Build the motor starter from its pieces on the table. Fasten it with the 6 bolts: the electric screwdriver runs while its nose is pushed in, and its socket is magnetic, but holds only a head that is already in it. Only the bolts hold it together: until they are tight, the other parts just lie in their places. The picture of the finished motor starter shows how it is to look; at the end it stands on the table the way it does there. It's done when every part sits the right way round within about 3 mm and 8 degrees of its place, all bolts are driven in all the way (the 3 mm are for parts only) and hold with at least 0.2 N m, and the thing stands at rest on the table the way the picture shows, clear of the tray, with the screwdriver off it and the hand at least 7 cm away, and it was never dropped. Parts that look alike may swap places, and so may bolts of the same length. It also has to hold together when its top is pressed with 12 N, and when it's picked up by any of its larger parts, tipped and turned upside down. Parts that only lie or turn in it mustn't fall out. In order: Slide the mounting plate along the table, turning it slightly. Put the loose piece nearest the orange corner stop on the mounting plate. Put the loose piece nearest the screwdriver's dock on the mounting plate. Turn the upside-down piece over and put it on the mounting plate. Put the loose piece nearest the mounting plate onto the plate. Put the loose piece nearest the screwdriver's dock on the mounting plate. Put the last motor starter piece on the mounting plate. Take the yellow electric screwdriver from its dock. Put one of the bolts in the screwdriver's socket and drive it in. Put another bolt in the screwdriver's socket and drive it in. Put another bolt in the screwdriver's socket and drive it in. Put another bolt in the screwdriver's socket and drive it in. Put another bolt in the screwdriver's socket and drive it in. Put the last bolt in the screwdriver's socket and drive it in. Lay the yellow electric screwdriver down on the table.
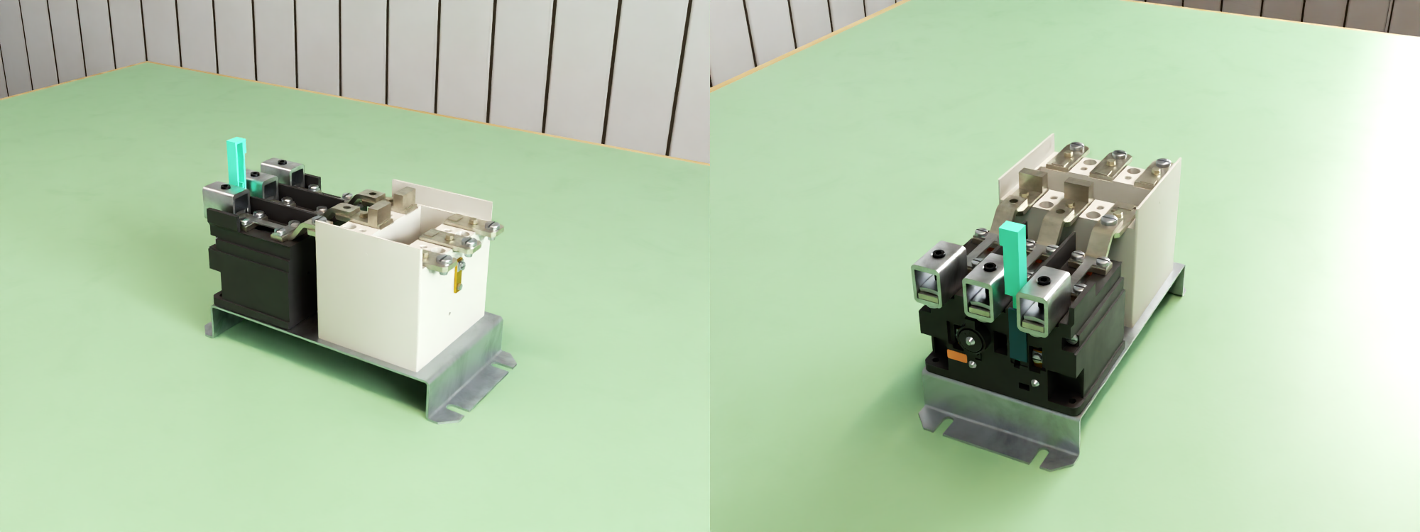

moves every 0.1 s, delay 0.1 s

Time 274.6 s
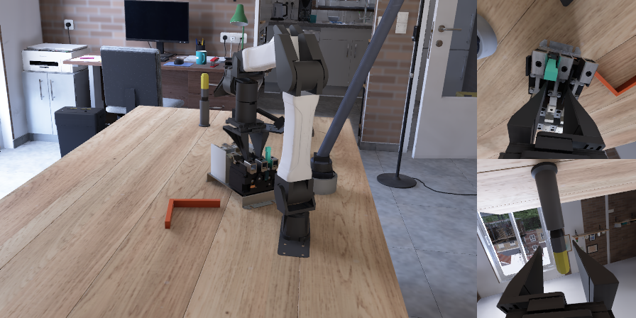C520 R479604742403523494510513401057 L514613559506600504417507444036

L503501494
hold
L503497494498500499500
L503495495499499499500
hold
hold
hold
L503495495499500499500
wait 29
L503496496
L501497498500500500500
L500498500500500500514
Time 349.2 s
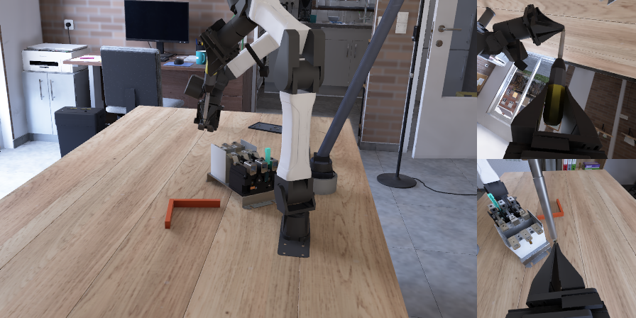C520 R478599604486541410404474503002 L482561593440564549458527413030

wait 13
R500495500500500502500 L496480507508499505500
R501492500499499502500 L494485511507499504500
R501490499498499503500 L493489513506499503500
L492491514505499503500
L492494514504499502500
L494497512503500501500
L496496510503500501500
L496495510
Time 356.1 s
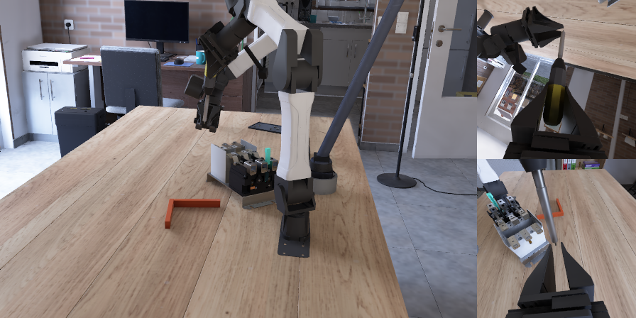C520 R478599604486541410404474503017 L482563594441565548458526413030

hold
hold
hold
hold
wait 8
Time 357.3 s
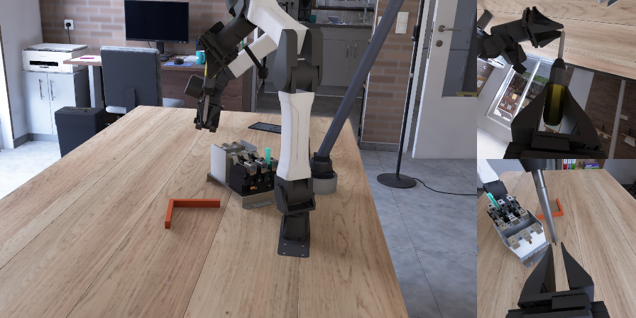C520 R478599604486541410404474503017 L482563594441565548458526413030

hold
hold
hold
hold
L496478506
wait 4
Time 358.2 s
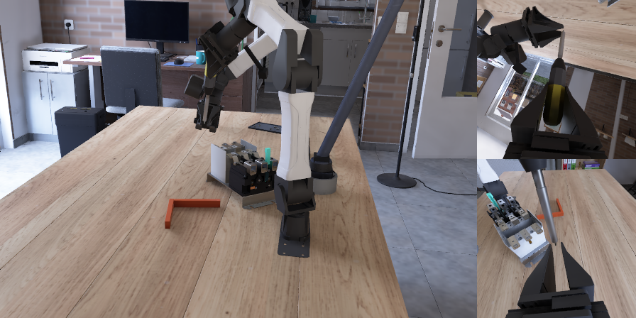C520 R478599604486541410404473503017 L482563594441565548458526413030

hold
hold
hold
hold
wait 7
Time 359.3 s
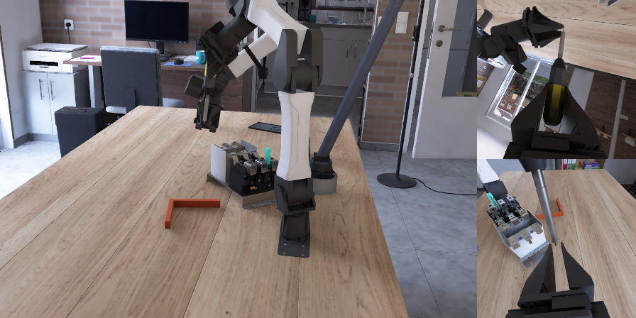C520 R478599604486541410404473503017 L482563594441565548458526413030

hold
hold
hold
hold
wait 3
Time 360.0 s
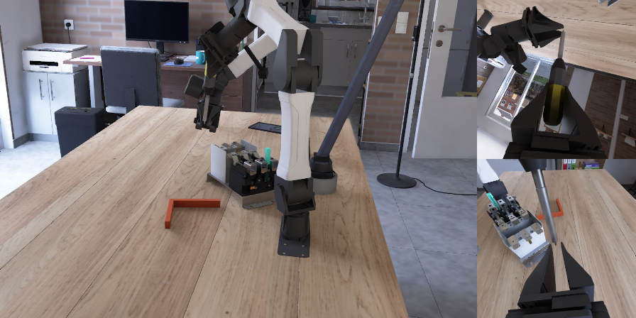C520 R478599604486541410404473503017 L482563594441565548458526413030

hold
hold
hold
hold
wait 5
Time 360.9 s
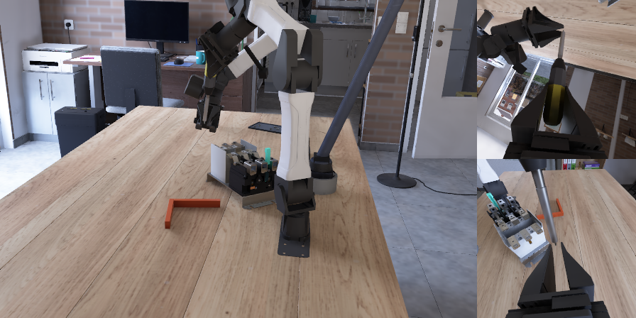C520 R478599604486541410404473503017 L482563594441565548458526413030

hold
hold
hold
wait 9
R504493502499499501500
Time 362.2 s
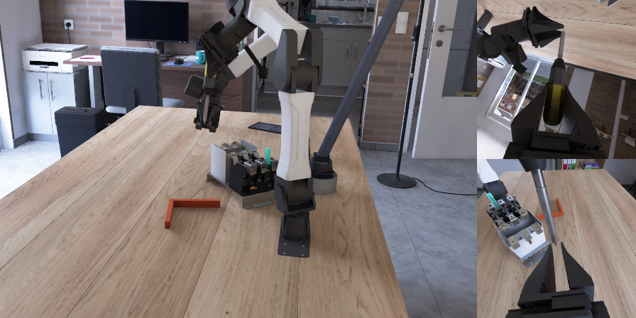C520 R478599604486541410404473503017 L482563594441565548458526413030

R510488504497498501500
R514488507
R516491510497499500500
R510492517499500503500
R502492525502502508500
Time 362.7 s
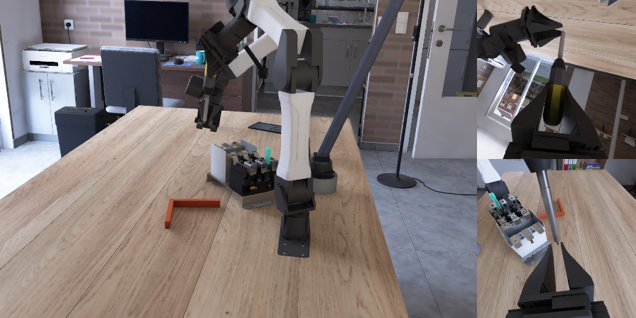C520 R479597606485541410404472503017 L482563594441565548458526413030

R492503536508504511500
R482521547516506513500
R476533556523506515500
R474540562528506516500
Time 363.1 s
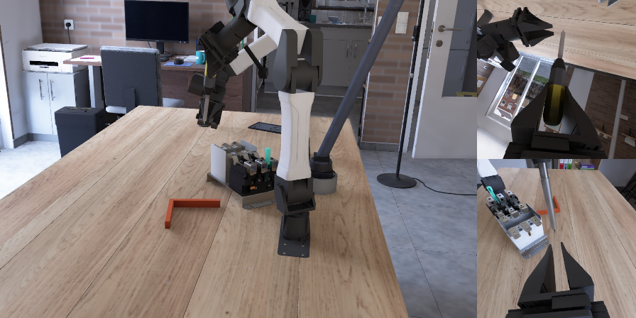C520 R477599616477544413407464507017 L482563594441565548458526413030

R479543566530504515500
R485539569531503514500
R491534571531500513500
R495531572531499511500
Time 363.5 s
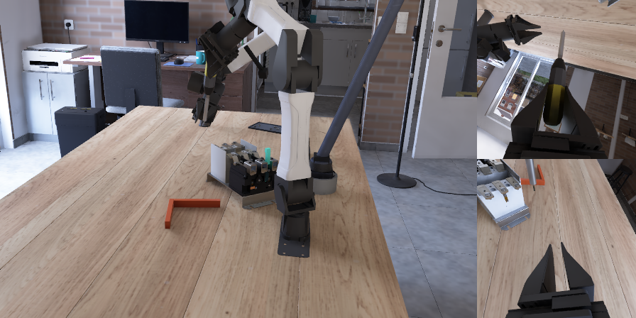C520 R471607632465557426413452504017 L482563594441565548458526413030

R502531572531497509500
R508531571530496506500
R514530571529494503500
R519529571529493501500
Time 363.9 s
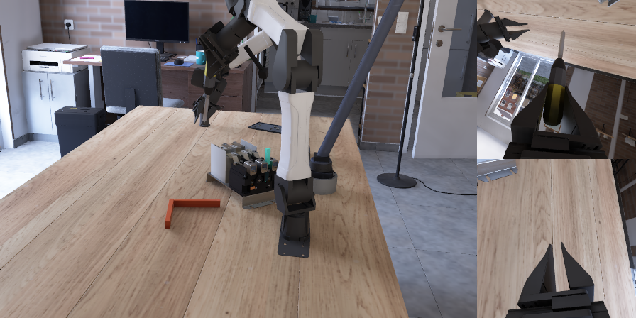C520 R469614652455569443419442493017 L482563594441565548458526413030

R523527571528492499500
R528526569527491497500
R533525567526490495500
R537525566525489493500
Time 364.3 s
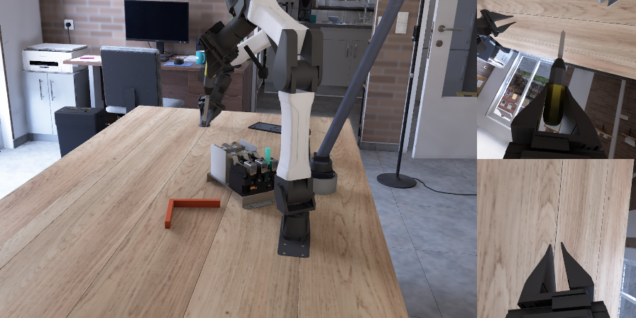C520 R473620672454580461421443477017 L482563594441565548458526413030

R542523564523489491500 L499475501509499505500
R545521563522488490500 L503467493509500505500
R548517562520487489500 L507463490509501505500
R551514560519486488500 L509463489507504505500
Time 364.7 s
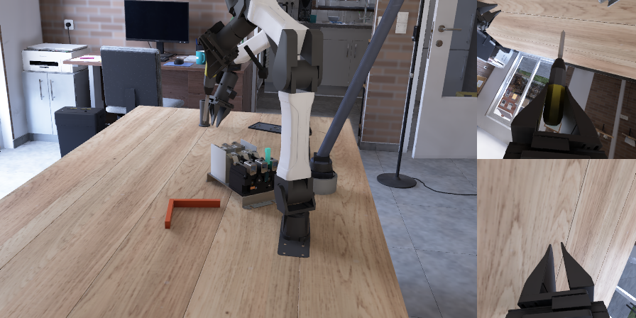C520 R484626693460589478421454460017 L482563594441565548458526413030

R555511557517486486500 L513462488506509505500
R559510553516485485500 L517460488505515506500
R562509548513485484500 L521467486501522506500
R564508545512485483500 L526480485496529505500
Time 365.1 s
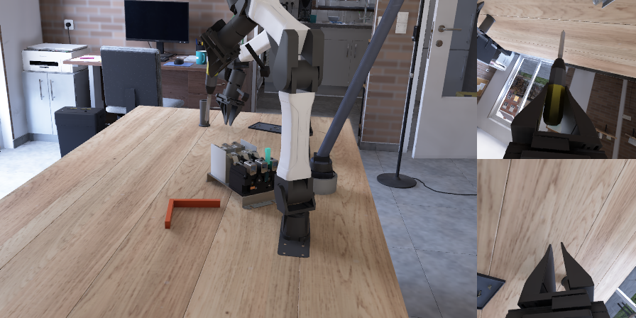C520 R495628707468594489421467448017 L483561591443566549455524414030

R566506542510484482500 L529489484492535504500
R568504540508484482500 L529492483492538505500
R570501538506483481500 L527491484494539506500
R572499535504483481500 L524487486497537507500
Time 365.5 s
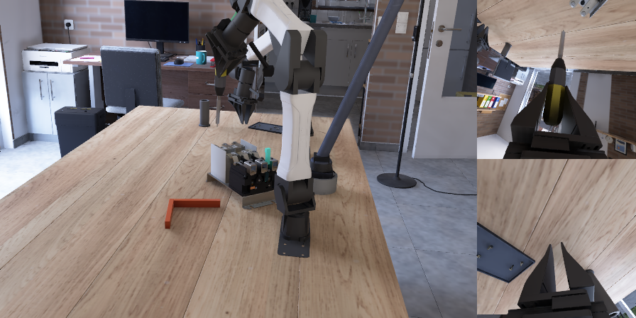C520 R514630721482598498424485437017 L490563588458572555431515429030

R571498532503483481500 L519488491501531508500
R570497531502484482500 L511494498503524508500
R563503527501487484500 L505501503
R554512522501489487500 L500504506
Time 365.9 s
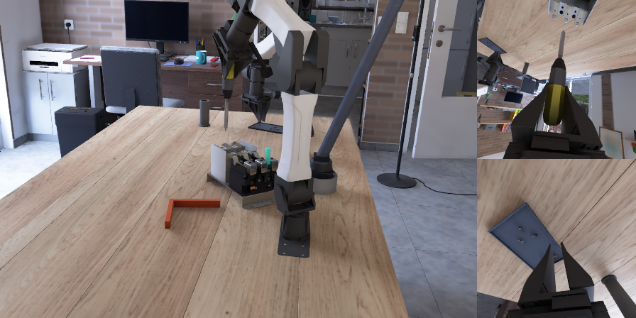C520 R532629730496600501430498429017 L496564585472574561415509449030

R541519514499492490500 L496499510506506505500
R527522507 L495491511
R516523502497495495500 L495484510
R509521500
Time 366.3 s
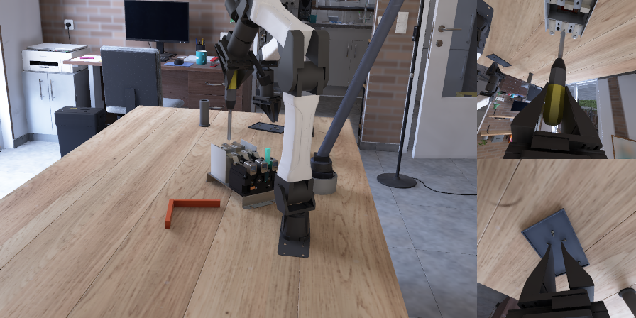C520 R542631734503600502434503425017 L496570584476578558412508453030

R506517501
hold
R503506502501499498500 L497482507509502505500
R500498502502499500500 L497484507507501504500
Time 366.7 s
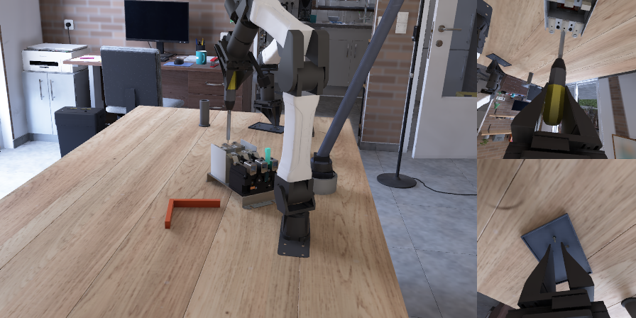C520 R543635734504600500435502424017 L496570585475577559412508453030

R499494503 L497486507
R499494503
R500494503503500500500
hold
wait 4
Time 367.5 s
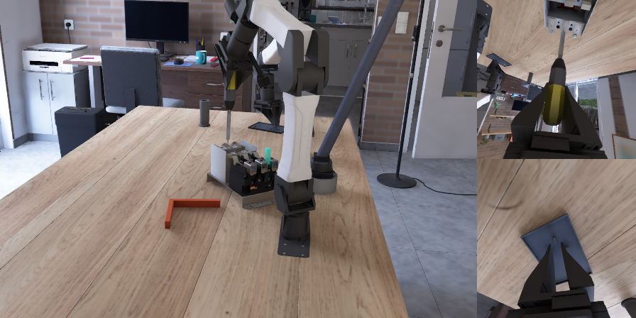C520 R543634733504600499436502423017 L496570585475577558412507453030

hold
hold
hold
hold
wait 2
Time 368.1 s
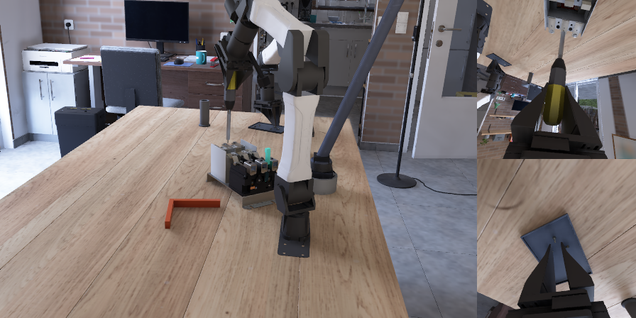C520 R543634733504600499436502423017 L496570585475577558412507453030

hold
hold
hold
hold
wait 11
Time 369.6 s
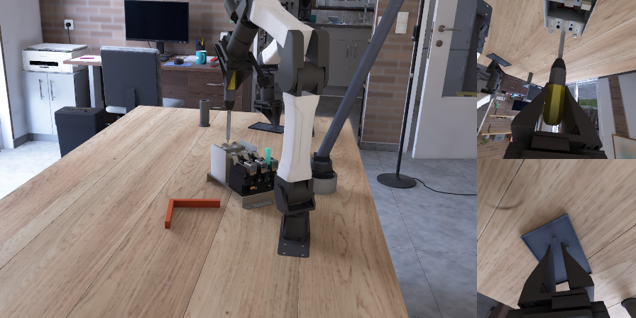C520 R543634733504600499436502423017 L496570585475577558412507453030

hold
hold
hold
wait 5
L497485507506501504500
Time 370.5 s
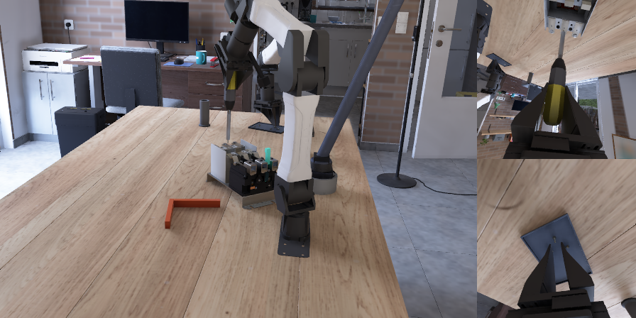C520 R543634733504600500436502423017 L496570585475577558412507453030

L496485507506502505500
L496484507
L496484507
L497484507507501504500
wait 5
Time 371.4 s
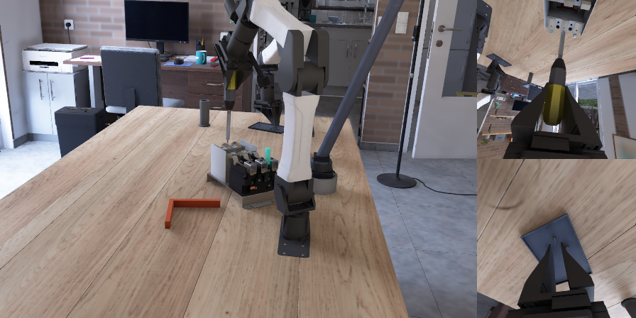C520 R543634733504600500436502423017 L496570585475577559412507454030

hold
hold
hold
hold
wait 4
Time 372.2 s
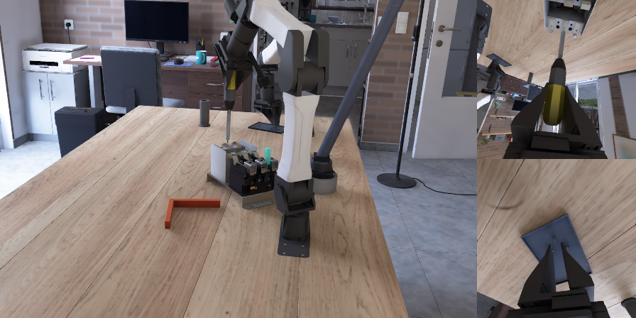C520 R543634733504600500436502423017 L496570585475577559412507454030

hold
hold
hold
hold
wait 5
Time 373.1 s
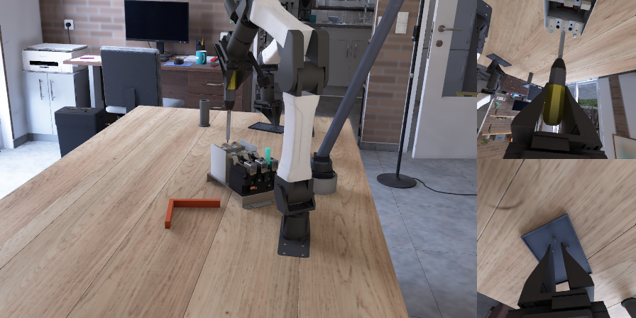C520 R543634733504600500436502423017 L496570585475577559412507454030

hold
L496486508
L496491510505500503500
L495495512504500502500
L494497513
L493499513503500501500
L493499513
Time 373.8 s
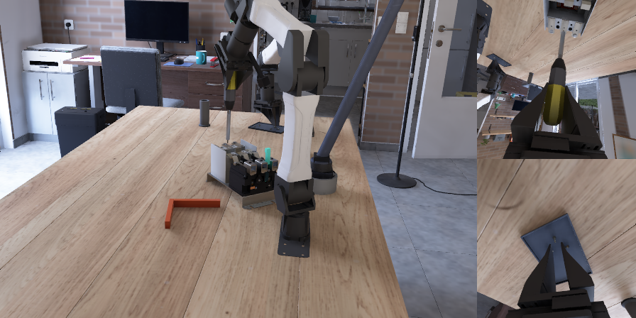C520 R543634733504600500436502423017 L496570586476578558412507454030

L493499513503500501500
L494498513
L494499512503500501500
L495503510501500500500
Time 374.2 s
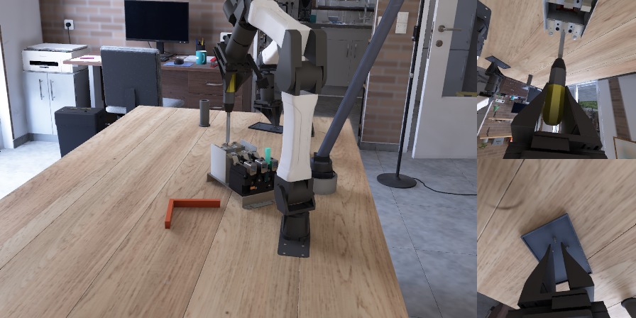C520 R543634733504600500436502423017 L496572586476579557412507453030

L496507508499500500500
L496507508499500499500
L496506507
L496501507501500500500
L497498506502500501500
L497497506
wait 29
L498491505504500502500
L500478501509500505500
L501474501510500506500
L498480504508500505500
L497485506507500504500
L496487507
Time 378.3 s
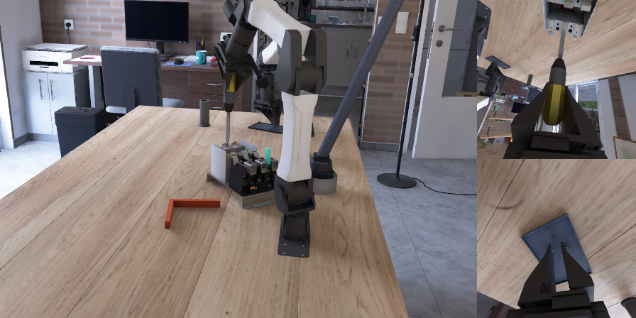C520 R543634733504600500436502423017 L496572586476579557412507454030

hold
hold
hold
hold
hold
hold
hold
hold
hold
hold
hold
hold
hold
hold
hold
hold
hold
hold
hold
hold
hold
hold
hold
L497487507506500503500
L498489503504502503500
L500491500502502503500
L499489503504502503500
L497487507506501504500
L496486508507500504500
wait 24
L495491510505500503500
L494495512504500502500
R500495503 L494498513503500502500
L493499513503500501500
L494502511501500501500
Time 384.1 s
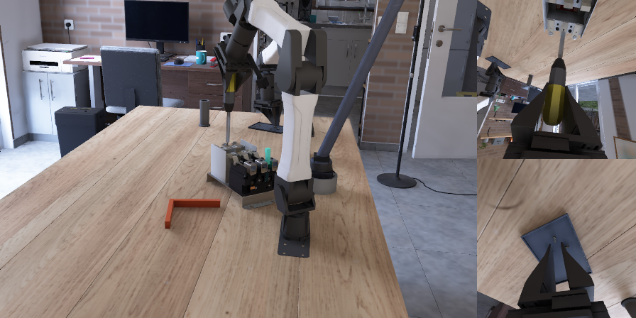C520 R543634733504600500436502423017 L496572586476579557412507454030

L495503507500500500500
L497502506
L497501505
L498497505502500501500
L498493504503500502500
L498492504504500502500
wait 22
L499496502502500501500
L500502499499500500500
L501510496496500498500
L503518491492500496500
L506527487487500493500
L509534482483500491500
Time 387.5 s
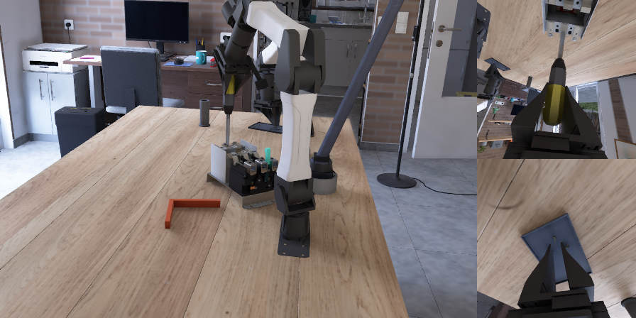C520 R543634733504600500436502423017 L495574587477580555412506454030

L511539480481500489500
L512541478480500489500
L512541477480500489500
L512540477480499489500
hold
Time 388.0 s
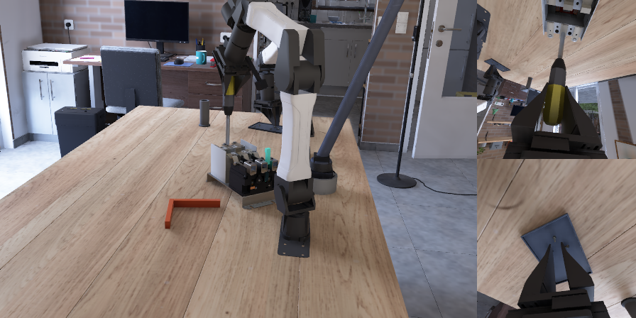C520 R543634733504600500436502423017 L495575587477581554412506454030

hold
hold
hold
L512539477
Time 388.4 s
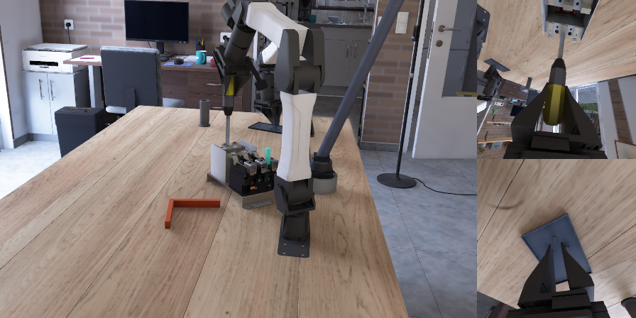C520 R543634733504600500436502423017 L495575587477581554412506453030

hold
hold
hold
L512539477
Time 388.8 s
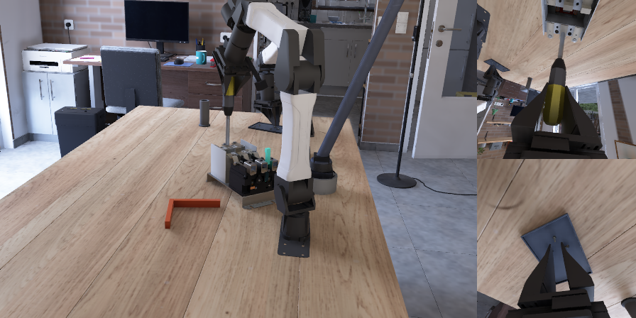C520 R543634733504600500436502423017 L495575587477581554412506453030

hold
L512540477
hold
hold
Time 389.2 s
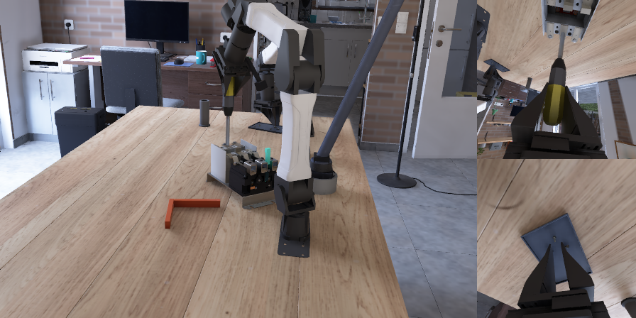C520 R543634733504600500436502423017 L495576587477581554412506453030

hold
hold
L513539477
hold
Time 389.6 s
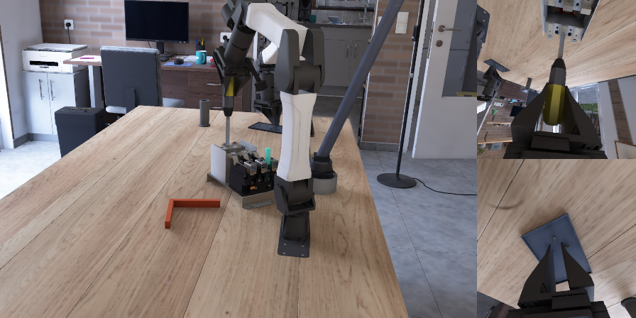C520 R543634733504600500436502423017 L495576587477581554412506453030

hold
hold
L512539476
hold
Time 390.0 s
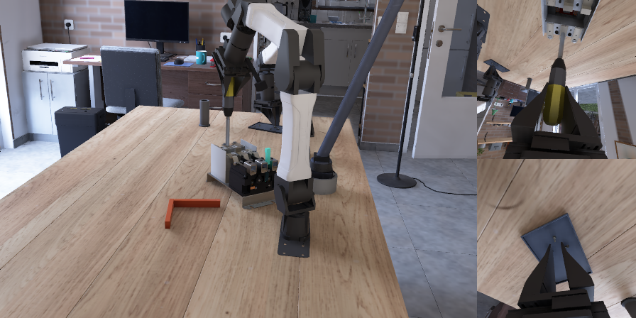C520 R543634733504600500436502423017 L495576587477581554412506454030

hold
hold
L512539476
hold
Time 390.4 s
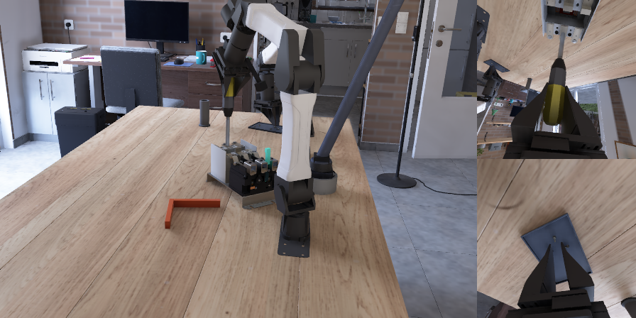C520 R543634733504600500436502423017 L495576587477581553412506453030

hold
hold
hold
L513539477
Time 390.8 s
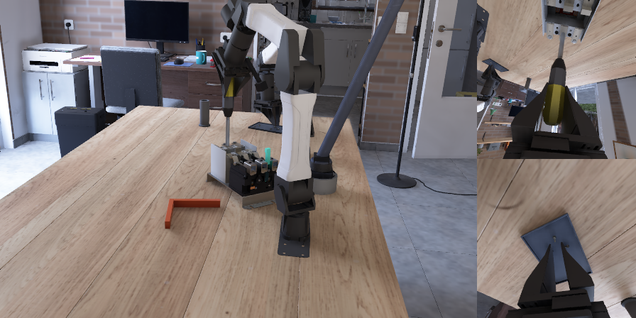C520 R543634733504600500436502423017 L495576587477581553412506452030

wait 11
L510533481484501491500
L507523488488500494500
L503512494494500497500
L500501500499500500500
L498487502505500503500
L499473503510500506500
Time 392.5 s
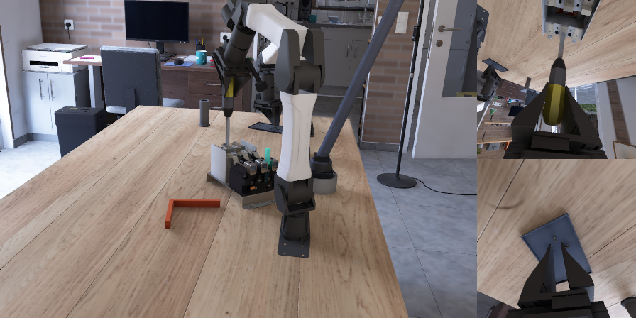C520 R543634733504600500436502423017 L495576587477581554412507452030

L499465503513501508500
L499462503514501509500
L500459502515501509500
L501457500516501510500
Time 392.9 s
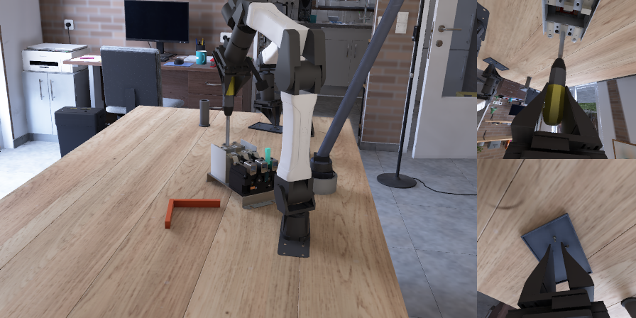C520 R543634733504600500436502423017 L495574587477580555412507452030

L502459499515501509500
R500495503502500500500 L502467499512501508500
L500479503508501506500
L497490506504501504500
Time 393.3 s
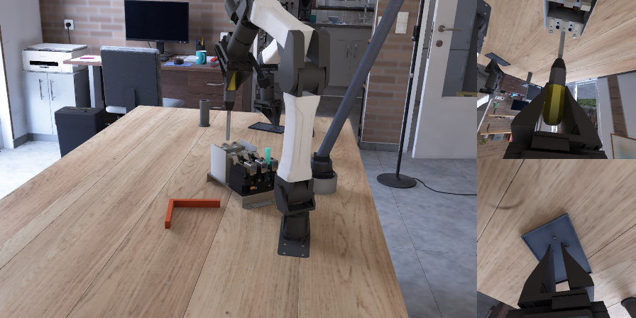C520 R543634733504600500436502423017 L496570585474577559412507453030

L497493508503500503500
hold
L497493508
hold
hold
hold
hold
hold
hold
hold
hold
hold
hold
hold
hold
hold
hold
hold
hold
hold
hold
hold
hold
hold
hold
hold
hold
hold
hold
hold
hold
hold
hold
hold
hold
hold
hold
hold
hold
hold
hold
hold
hold
hold
hold
hold
hold
hold
hold
L496493507
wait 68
R501497503502500500497
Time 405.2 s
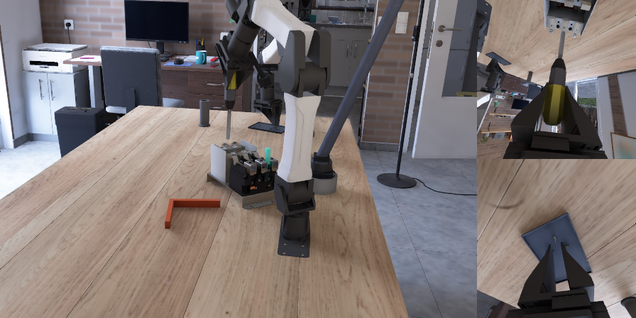C520 R543634734503600500436502423017 L497570585474577559412507453030

R503505502501502499500
R505516501500505498500
R506520500499506497500
R506521500499507497500
R507520500499507497500
